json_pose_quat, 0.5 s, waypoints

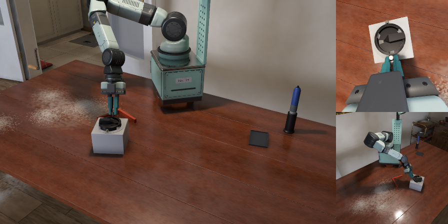R 336 261 121, 12 46 -88, 96 -29 -3, 11. Camera 419 1519 820, -21 -85 -49, -97 24 1
{"arm": {"position": [0.336, 0.261, 0.121], "rotation": [0.158, -0.781, -0.574, -0.190], "gripper": 0.011}}

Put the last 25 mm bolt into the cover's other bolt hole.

{"arm": {"position": [0.338, 0.261, 0.118], "rotation": [0.158, -0.781, -0.574, -0.186], "gripper": 0.000}}
